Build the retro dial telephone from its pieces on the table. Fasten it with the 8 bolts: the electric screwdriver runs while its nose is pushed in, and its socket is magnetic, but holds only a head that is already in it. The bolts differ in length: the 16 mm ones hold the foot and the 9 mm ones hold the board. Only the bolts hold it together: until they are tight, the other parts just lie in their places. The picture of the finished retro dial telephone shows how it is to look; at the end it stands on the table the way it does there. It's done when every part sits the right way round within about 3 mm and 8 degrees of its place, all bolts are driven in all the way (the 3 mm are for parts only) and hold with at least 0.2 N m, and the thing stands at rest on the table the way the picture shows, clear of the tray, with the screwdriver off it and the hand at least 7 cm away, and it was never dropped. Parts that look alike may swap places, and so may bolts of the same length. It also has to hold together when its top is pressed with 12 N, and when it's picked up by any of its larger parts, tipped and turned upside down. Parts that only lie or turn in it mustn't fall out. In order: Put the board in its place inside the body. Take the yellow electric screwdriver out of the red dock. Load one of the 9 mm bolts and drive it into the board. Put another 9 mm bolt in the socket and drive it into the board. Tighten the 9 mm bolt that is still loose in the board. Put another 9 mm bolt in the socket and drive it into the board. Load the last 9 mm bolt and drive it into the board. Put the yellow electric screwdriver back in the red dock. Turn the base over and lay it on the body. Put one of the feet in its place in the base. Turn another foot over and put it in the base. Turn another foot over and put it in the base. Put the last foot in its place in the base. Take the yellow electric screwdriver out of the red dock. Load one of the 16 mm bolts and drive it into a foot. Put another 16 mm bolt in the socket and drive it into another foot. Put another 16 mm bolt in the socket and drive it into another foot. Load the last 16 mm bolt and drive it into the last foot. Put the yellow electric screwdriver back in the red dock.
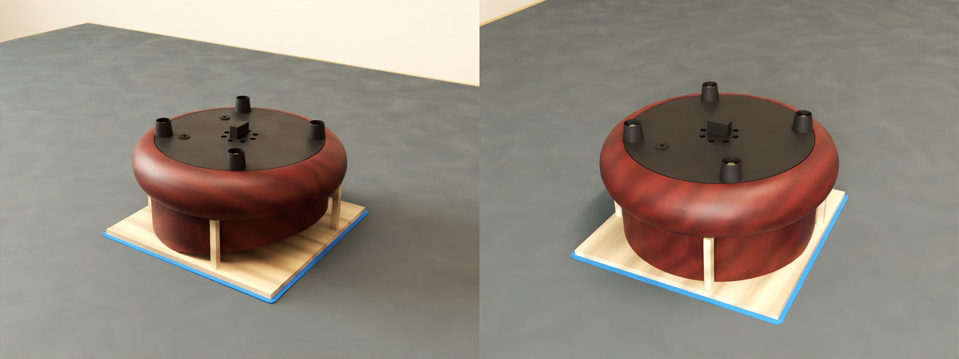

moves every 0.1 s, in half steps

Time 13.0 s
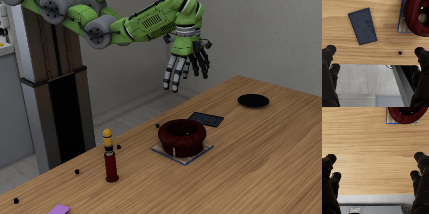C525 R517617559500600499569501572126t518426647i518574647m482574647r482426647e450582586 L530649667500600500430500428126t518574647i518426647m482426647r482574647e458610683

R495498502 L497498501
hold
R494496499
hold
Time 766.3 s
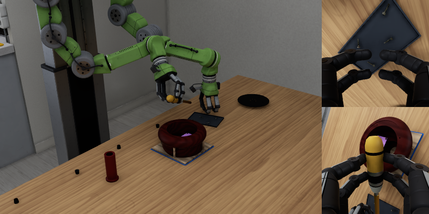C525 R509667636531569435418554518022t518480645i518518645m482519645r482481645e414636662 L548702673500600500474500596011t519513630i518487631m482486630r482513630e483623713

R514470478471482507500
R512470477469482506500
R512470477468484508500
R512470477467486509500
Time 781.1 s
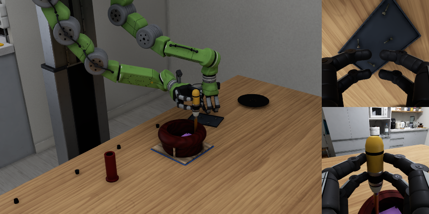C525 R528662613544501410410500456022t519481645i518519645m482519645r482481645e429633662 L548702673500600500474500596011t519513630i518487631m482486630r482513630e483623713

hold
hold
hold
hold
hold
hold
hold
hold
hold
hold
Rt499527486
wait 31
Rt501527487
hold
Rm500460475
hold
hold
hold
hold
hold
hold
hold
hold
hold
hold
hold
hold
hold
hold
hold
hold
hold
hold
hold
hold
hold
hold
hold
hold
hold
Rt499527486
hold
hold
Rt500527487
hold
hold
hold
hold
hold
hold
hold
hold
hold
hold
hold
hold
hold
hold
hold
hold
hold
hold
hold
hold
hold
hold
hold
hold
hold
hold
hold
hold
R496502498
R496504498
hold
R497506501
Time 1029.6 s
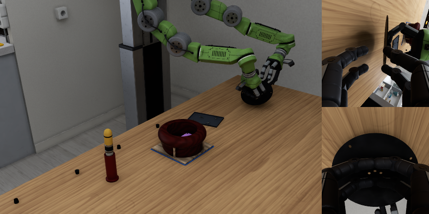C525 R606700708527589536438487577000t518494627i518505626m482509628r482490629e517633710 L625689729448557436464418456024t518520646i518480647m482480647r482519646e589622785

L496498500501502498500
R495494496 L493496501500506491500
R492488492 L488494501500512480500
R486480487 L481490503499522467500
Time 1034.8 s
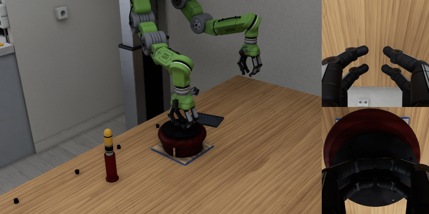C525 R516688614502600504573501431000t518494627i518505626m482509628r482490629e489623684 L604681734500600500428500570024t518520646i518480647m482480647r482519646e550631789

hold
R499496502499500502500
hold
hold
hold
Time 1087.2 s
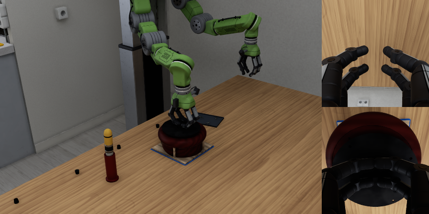C525 R517688615502600504573501431000t518493627i518505626m482509628r482490629e489623685 L604681734500600500428500570024t518520646i518480647m482480647r482519646e550631789

R506502520r500507496
R504508515t500501500i500499499m500495497
R501510507t500501499r500506496
R499508502i500499499
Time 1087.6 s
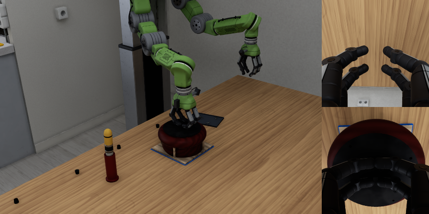C525 R518690618502600504573501431000t518493627i518506626m482510628r482490629e489624687 L604681734500600500428500570024t518520646i518480647m482480647r482519646e550631789

R500504500t500500499
R499502502i500499500
hold
R499500502
Rm500495498
Rt501501500
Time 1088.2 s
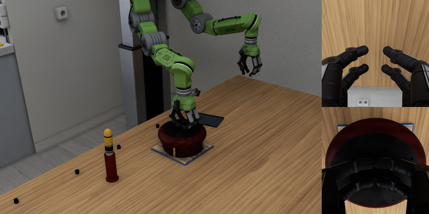C525 R518691617502600504573501431000t518492627i518506626m482510628r482490629e489624687 L604681734500600500428500570024t518520646i518480647m482480647r482519646e550631789

hold
Rt500501500
hold
hold
hold
Rm500496498
hold
hold
Rr500505497
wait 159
R498496504t500499501i500501501m500497500r500504499
Rt500496502i500505503m500502502r500499501
Rt500494503i500508504m500504502r500496502
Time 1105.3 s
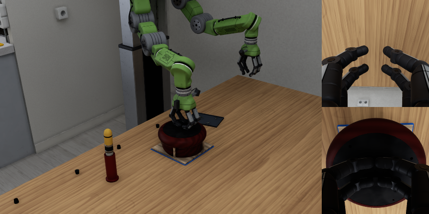C525 R518691618502600504573501431002t518490629i518508628m482511629r482489629e489624687 L604681734500600500428500570024t518520646i518480647m482480647r482519646e551631789

Rm500504502
Rr500497501
Rt500497501i500503501m500503501r500497501
Rt500497500i500503500m500503500r500497500
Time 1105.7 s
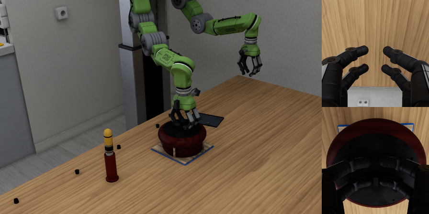C525 R518691618502600504573501431013t518485631i518514631m482515631r482485631e489624687 L604681734500600500428500570024t518520646i518480647m482480647r482519646e550631789

hold
hold
hold
R499500502
R499504502
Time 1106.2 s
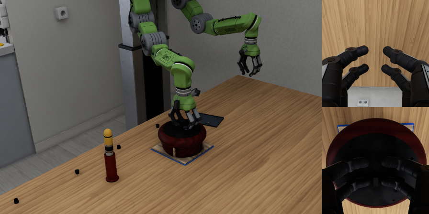C525 R518691618502600504573501431017t518484631i518516630m482516630r482484630e489624687 L604681734500600500428500570024t518520646i518480647m482480647r482519646e550631789

R499506502
R499508502
hold
Rr500500501
Rm500501501
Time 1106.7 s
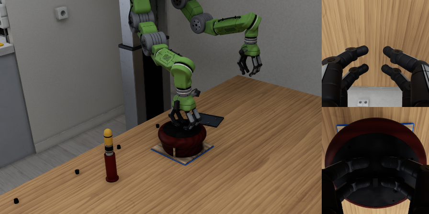C525 R518691617502600503573501431016t518483630i518516630m482516629r482483630e489625687 L604681735500600500428500570024t518520646i518480647m482480647r482519646e551631789

Rm500501502
R498500504t501500500i500501501r500500502
R498496504
R499490502m500501502
R499484502
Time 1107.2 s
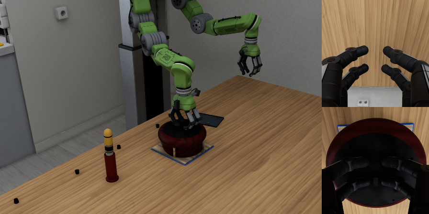C525 R518691618502600504573501431017t519483630i518517631m482517631r482484631e489624687 L605681734500600500428500570024t518520646i518480647m482480647r482519646e551631789

R498484504t499500500m500500499
R498486504r500500499
hold
hold
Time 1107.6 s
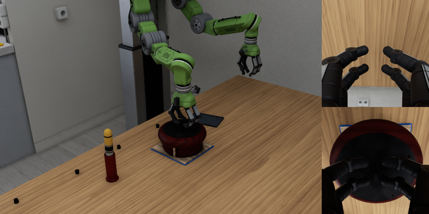C525 R518688618502600504573501431017t518483630i518517631m482517630r482484631e489624687 L604681735500600500428500570024t518520646i518480647m482480647r482519646e550631789

hold
hold
hold
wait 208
R499502502501498498500
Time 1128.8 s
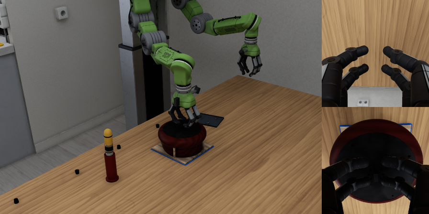C525 R518688618502600504573501432017t518483630i518517631m482517630r482484631e489623687 L604681734500600500428500570024t518520646i518480647m482480647r482519646e550631789

R499508502
R497510501499498497500
R497510501
hold
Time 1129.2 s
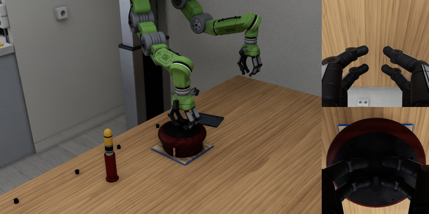C525 R517691618503600504574500432017t518483630i518517631m482517630r482484631e489624687 L604681734500600500428500570024t518520646i518480647m482480647r482519646e550631789

hold
Ri500499500r500501500
Rt500501500i500498499m500498500r500502499
Rt500503498i500494497m500495498r500506497
Rt500507497i500490495m500490495r500510495
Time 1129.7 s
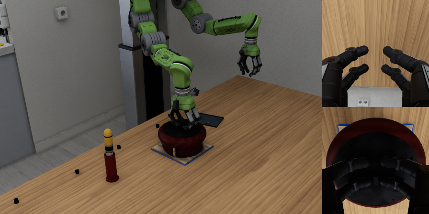C525 R518691618503600504574500432012t518485629i518513629m482514629r482487629e489624687 L604681734500600500428500570024t518520646i518480647m482480647r482519646e550631789

Rt500510495i500485492m500485492r500514492
Rt500509496i500487493r500512494
Rt500496503i500505504m500503503r500496503
Rt500495504i500505505m500502502r500498503
